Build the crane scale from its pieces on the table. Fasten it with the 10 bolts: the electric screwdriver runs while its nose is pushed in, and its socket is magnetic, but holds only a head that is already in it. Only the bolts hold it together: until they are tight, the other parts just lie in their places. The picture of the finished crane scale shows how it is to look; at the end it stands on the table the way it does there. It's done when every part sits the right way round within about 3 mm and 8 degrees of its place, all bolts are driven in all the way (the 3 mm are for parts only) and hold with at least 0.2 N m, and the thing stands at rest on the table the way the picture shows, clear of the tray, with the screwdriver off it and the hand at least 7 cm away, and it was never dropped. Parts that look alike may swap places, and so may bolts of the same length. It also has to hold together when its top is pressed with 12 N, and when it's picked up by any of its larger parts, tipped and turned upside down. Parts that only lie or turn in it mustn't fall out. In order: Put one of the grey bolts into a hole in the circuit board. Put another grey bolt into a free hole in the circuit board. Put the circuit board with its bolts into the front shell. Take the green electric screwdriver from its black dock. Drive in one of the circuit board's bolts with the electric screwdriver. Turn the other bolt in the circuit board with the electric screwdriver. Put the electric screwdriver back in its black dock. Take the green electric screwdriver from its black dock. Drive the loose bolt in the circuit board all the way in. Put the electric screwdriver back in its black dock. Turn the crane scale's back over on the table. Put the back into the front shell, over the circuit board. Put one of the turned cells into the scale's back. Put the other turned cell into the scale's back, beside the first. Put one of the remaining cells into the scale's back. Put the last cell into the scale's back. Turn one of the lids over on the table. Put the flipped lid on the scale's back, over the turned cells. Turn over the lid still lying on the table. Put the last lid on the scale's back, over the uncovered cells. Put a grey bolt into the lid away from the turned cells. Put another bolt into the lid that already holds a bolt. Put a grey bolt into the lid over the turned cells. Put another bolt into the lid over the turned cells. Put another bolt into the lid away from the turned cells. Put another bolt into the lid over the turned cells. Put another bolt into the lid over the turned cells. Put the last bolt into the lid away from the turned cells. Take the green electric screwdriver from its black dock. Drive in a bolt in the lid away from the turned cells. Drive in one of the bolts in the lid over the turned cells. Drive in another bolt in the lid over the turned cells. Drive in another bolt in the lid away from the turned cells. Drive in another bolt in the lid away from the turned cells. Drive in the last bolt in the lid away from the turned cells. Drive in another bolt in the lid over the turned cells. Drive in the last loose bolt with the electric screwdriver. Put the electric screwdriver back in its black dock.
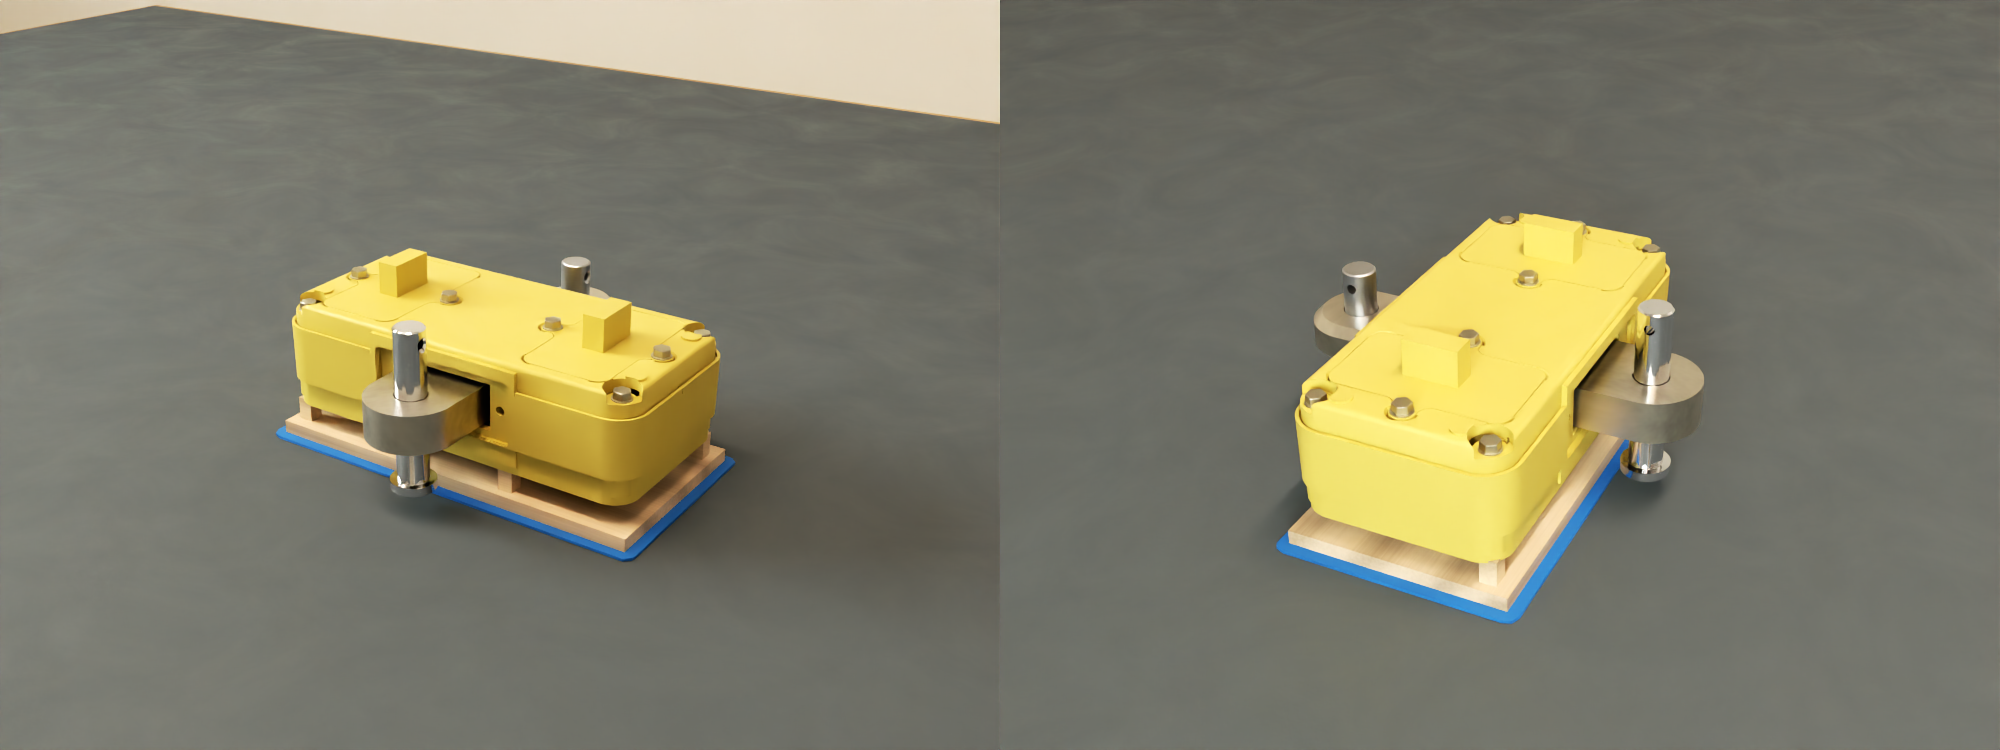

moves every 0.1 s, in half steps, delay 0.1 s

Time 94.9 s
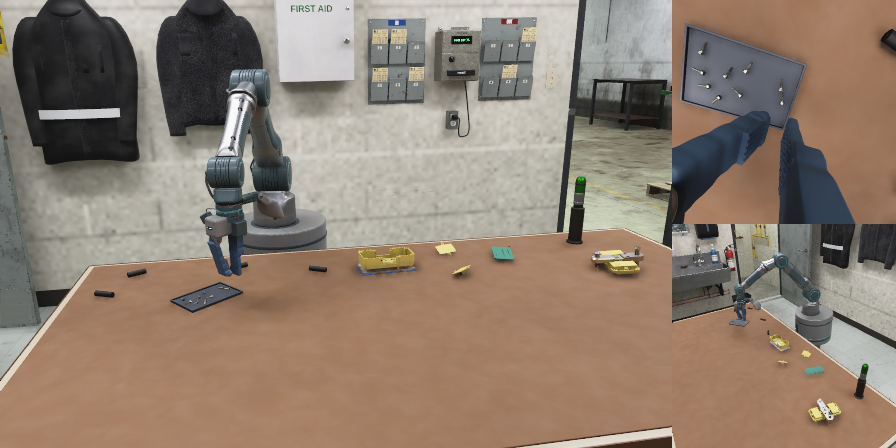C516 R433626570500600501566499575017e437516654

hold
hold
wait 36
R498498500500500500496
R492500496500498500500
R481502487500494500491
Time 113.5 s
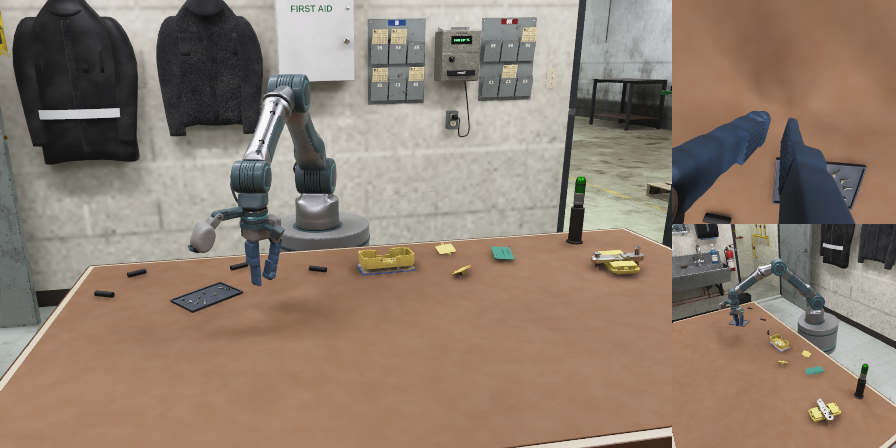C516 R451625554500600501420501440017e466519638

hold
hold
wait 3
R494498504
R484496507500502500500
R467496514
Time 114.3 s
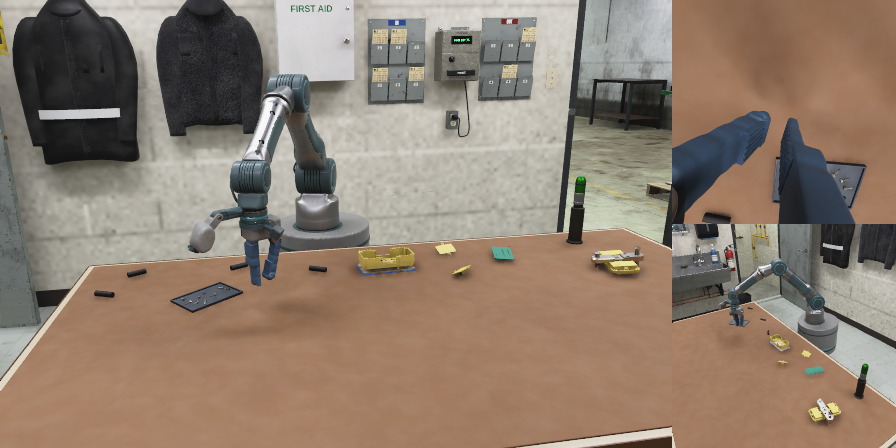C516 R450626554500600501420501440017e466519639

R449498521500504500500
R431500526500506500500
R416500530500508500500
R410498533500508500500
R408498537500508500500
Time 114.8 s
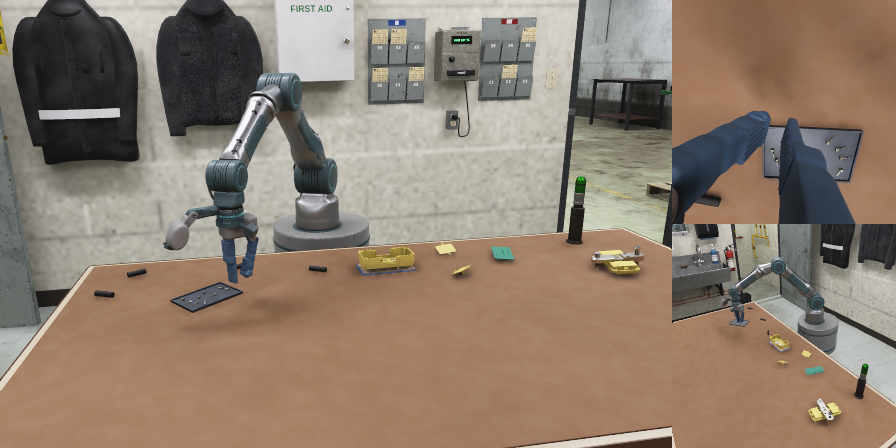C516 R436626559501600501417501444017e460518641

R412498536500508502500
R422498532500508502500
R441498525500506502500
R459496516500504500500
R478496509
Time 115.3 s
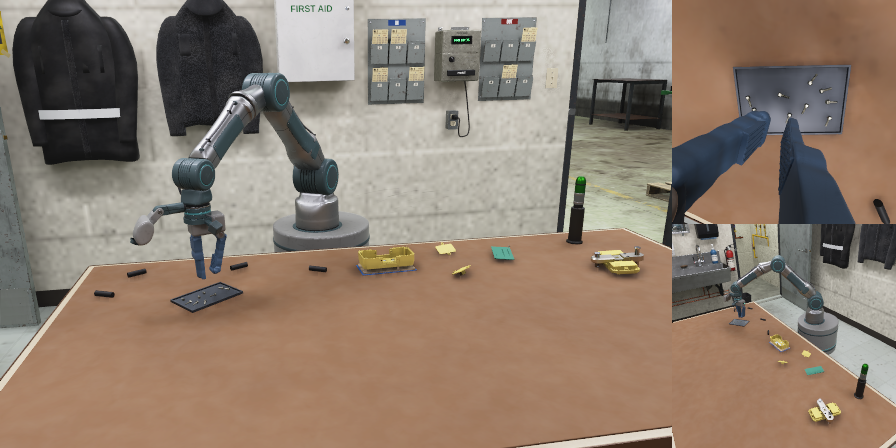C516 R414626567501600500413501450017e450518645

hold
R500498504500500502500
hold
hold
hold
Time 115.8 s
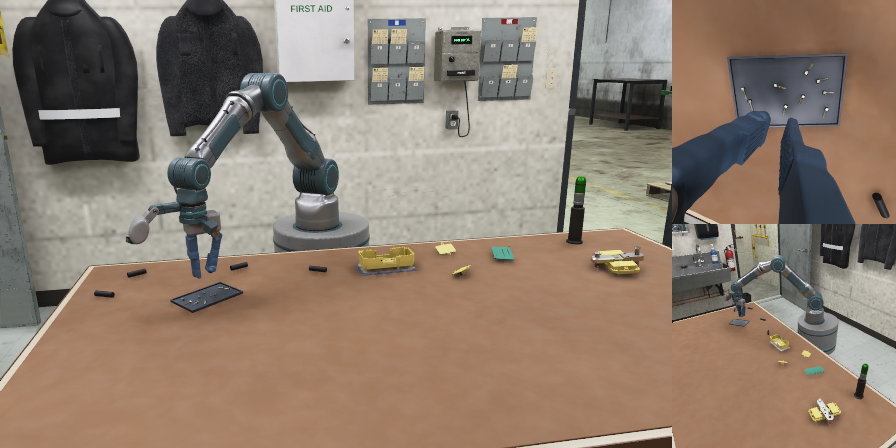C516 R412626568501600500413501451017e449518645

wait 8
R502498500
R506502494496500506500
R513508489493500512500
R523516479489500521500
R527524471484498529500
R527526473483498527500
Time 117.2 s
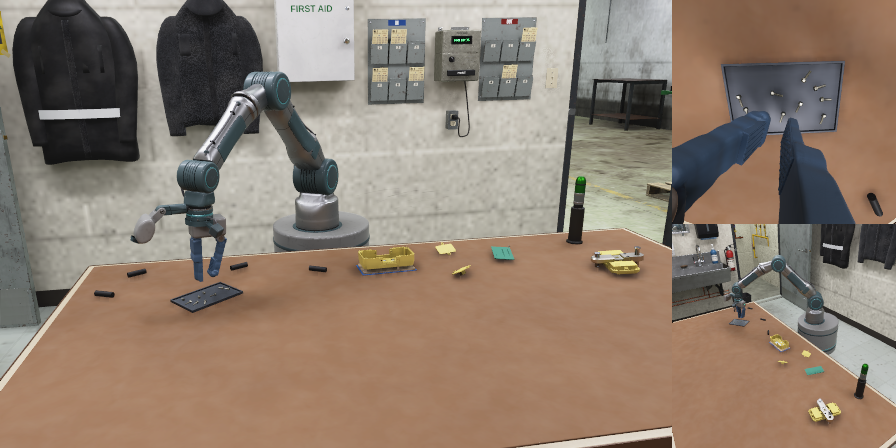C516 R414628565492600496413491451017e452517645

R521526479487498521500
R513520489491498512500
R506512494
R500504502
R500500502500500500500
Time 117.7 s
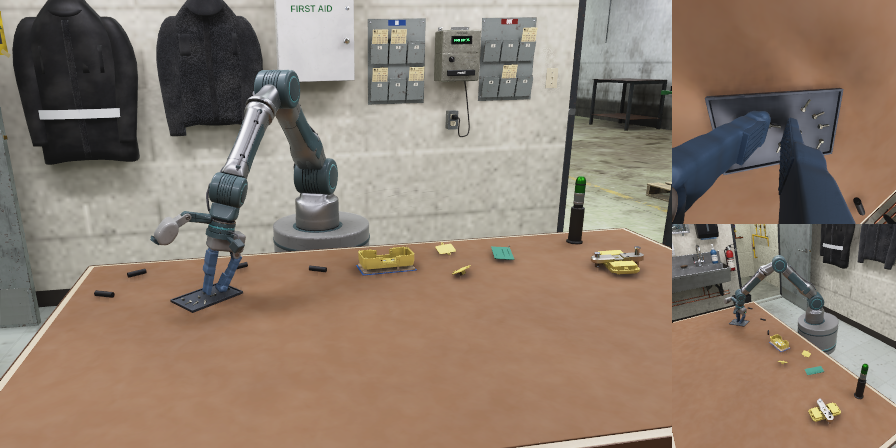C516 R418634560477596486417473451017e458516644

R500498502
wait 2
R500498502
R500502502
R500504502
R500506502
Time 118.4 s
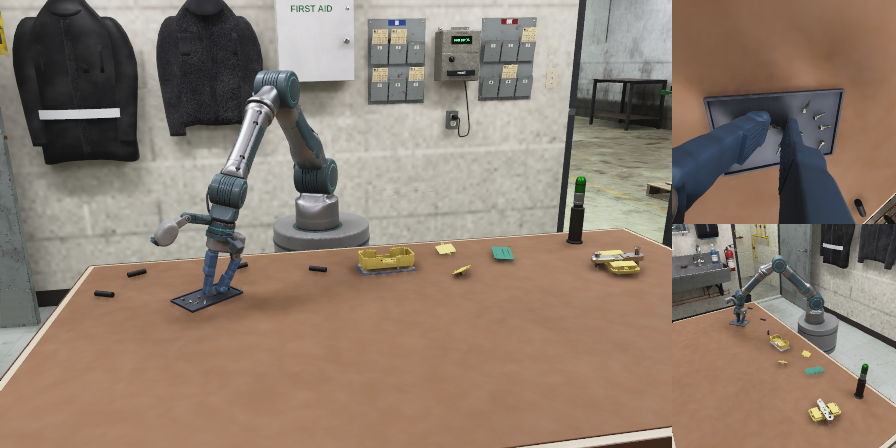C516 R418635560477596486417473451017e458517643

R500504502
R502504502
R502504502
R502504502
R500498502
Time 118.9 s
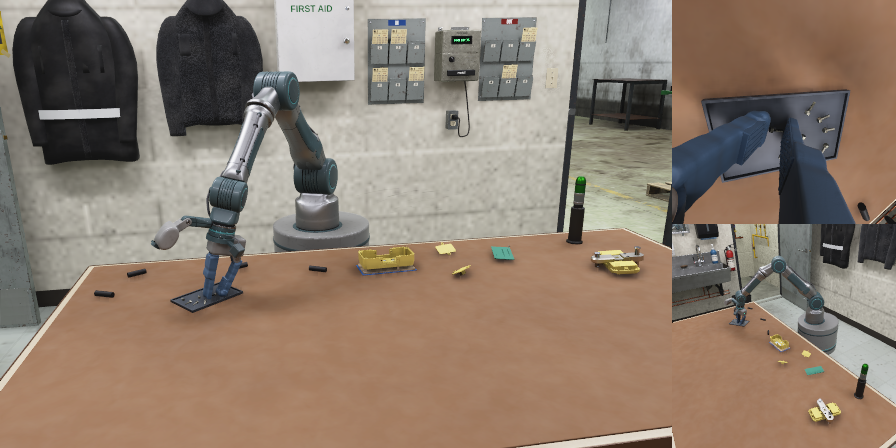C516 R418637560477596486417473451017e458517643

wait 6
R500498500500500500497
hold
R500498500500500502507
R500498502498500506500
R502500502495500510500
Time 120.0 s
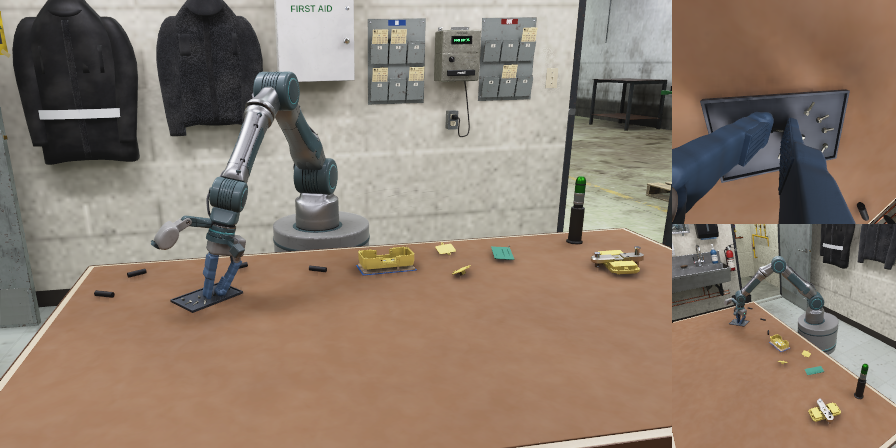C516 R418637560476596486417472451014e458517643

R502500502493500510500
R502502500493500510500
hold
hold
hold
